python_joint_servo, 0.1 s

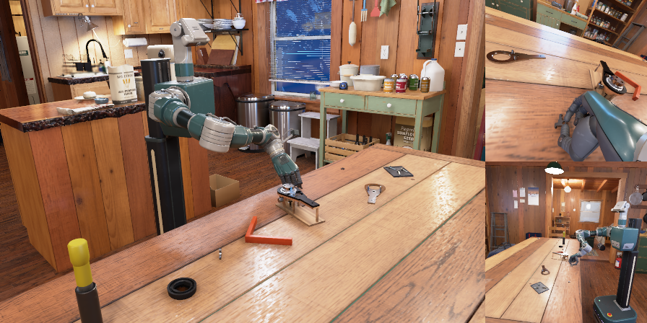R joints 81 24 -103 110 39 -93 142, 531 -1 7, 21 21 -95, 71 -70 0, 0, tips 18 34 106, 19 54 109, 6 44 66, -10 42 59, -21 41 53. Torso joints 580. Base. Camera 1038 -1304 558, -47 83 -30, 88 48 -4
arm.servo_j([1.413, 0.424, -1.805, 1.918, 0.674, -1.631, 2.471])
arm.gripper.move(0.000)
arm.move_thumb(0.018, 0.034, 0.106)
arm.move_index(0.019, 0.054, 0.109)
arm.move_middle(0.006, 0.044, 0.066)
arm.move_ring(-0.010, 0.042, 0.059)
arm.move_little(-0.021, 0.041, 0.053)
torso.move(0.580)
base.move(0.000, 0.000, 0.000)

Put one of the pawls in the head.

arm.servo_j([1.356, 0.499, -1.823, 2.003, 0.477, -1.556, 2.609])
arm.move_thumb(0.018, 0.037, 0.105)
arm.move_index(0.020, 0.050, 0.106)
arm.move_ring(-0.010, 0.041, 0.059)
